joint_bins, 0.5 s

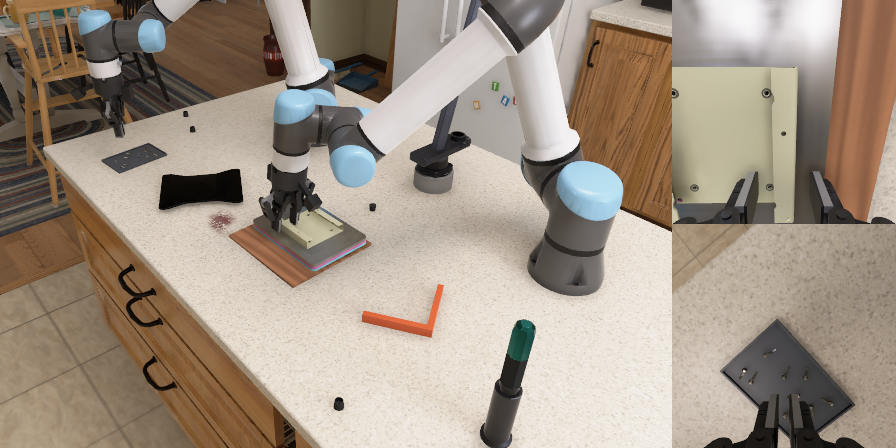R joints -38 15 111 127 90 -1, 558 -633 98, -1 1 -100, -59 -81 0, 8. L joints 36 24 110 139 84 127, 437 -47 56, 2 -14 -99, 100 2 1, 40. Camera 1036 817 761, -54 -62 -57, -76 65 1

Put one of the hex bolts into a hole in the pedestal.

127 140 131 143 128 190 27 124 107 112 87 127 93 123
